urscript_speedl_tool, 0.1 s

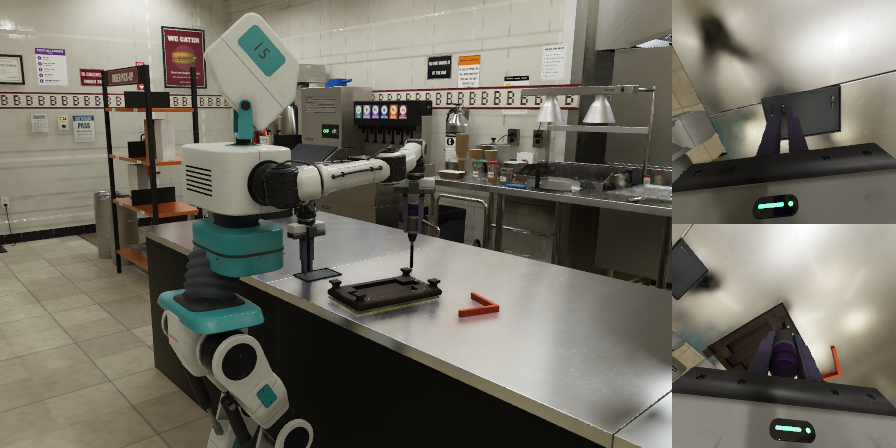R 249 387 1804, 0 100 0, 99 0 -15, 33. L -102 560 1937, 0 100 0, 83 0 56, 12. Base. Camera 588, 0 20 98, 100 0 0

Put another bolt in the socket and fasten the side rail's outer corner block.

speedl(in_tool([0.000, 0.001, 0.016, 0.00, 0.00, 0.00]), a=5) # right
rq_move(255) # right
speedl(in_tool([0.000, 0.001, 0.011, 0.00, 0.00, 0.00]), a=5) # left
rq_move(232) # left
set_base([0.000, 0.000, 0.00])
